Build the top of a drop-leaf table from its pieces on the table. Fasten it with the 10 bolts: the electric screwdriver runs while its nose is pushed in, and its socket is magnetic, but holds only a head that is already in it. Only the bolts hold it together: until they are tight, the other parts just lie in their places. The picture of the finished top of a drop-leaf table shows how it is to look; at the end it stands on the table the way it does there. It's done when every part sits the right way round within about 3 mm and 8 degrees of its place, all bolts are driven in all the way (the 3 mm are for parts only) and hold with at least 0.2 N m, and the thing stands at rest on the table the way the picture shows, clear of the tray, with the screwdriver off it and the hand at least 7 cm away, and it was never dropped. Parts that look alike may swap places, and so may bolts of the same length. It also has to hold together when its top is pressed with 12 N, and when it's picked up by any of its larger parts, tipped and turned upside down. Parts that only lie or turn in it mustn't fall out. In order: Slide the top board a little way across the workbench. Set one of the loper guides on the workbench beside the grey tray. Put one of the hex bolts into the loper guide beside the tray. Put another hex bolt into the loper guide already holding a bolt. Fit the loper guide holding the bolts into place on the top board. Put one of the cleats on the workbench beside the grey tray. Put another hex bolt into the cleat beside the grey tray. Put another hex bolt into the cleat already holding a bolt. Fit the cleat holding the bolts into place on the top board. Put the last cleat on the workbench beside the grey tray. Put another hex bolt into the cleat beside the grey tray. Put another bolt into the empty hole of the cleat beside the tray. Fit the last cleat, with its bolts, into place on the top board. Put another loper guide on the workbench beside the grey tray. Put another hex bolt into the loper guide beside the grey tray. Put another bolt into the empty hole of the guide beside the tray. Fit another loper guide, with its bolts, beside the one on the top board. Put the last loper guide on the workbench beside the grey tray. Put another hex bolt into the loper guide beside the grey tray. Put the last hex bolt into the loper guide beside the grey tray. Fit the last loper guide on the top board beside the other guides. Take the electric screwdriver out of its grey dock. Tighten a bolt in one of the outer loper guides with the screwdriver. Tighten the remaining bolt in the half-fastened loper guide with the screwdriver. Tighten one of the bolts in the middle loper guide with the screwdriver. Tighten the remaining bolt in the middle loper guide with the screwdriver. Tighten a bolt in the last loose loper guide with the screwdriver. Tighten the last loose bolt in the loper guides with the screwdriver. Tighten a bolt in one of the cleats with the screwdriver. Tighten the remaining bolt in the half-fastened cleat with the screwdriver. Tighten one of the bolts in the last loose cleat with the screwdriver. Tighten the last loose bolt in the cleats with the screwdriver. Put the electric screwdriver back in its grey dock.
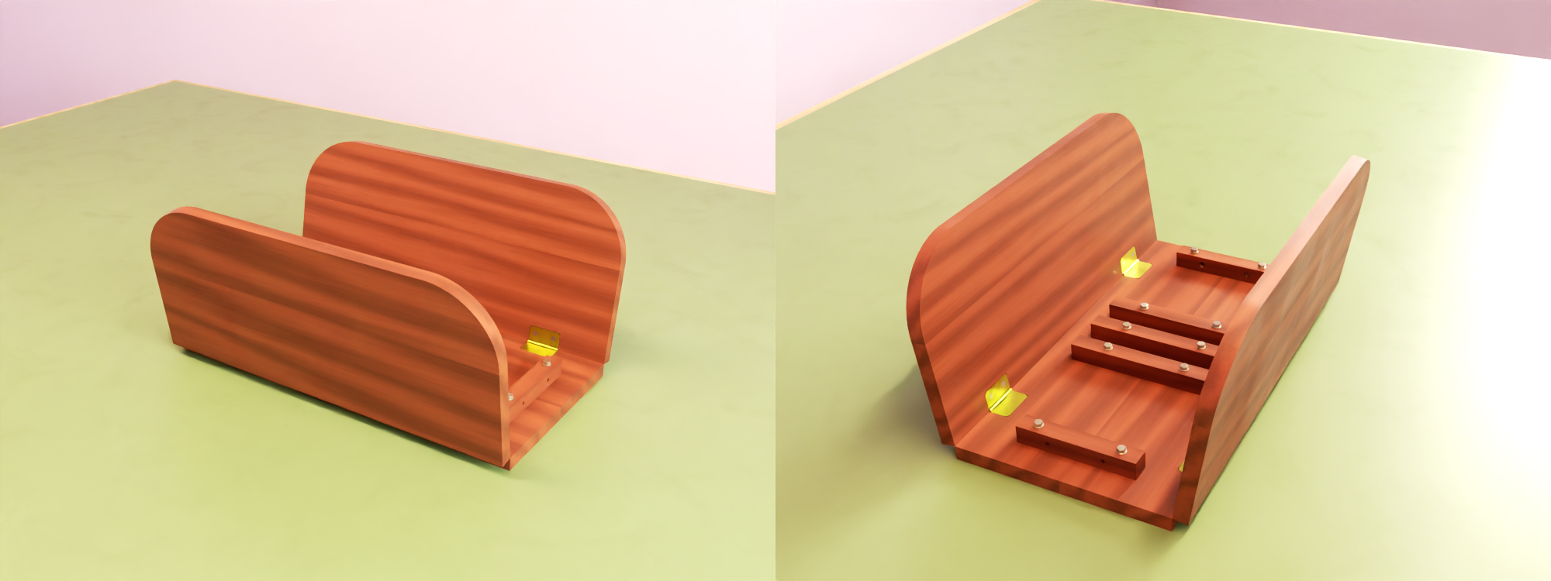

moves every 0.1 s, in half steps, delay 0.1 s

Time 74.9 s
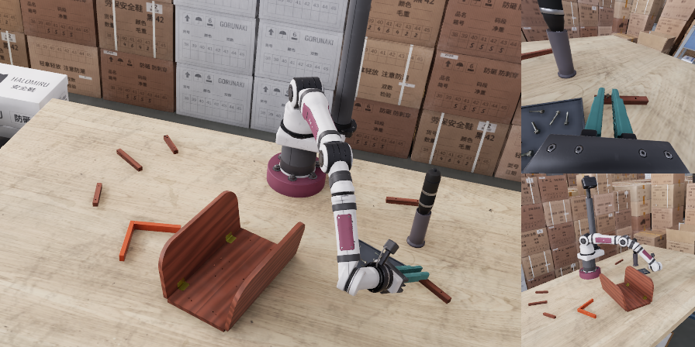C536 R619791553580534549553497415013

R482482501454486502500
R478490501443480503500
R476494502441478504500
R475498500442476506500
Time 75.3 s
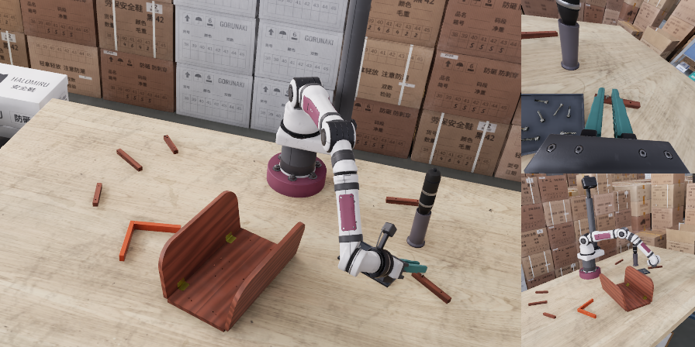C536 R616787553576548543559474424013

R473498501441472509500
R475500500444470510500
R475500500446468513500
R475502500449466514500
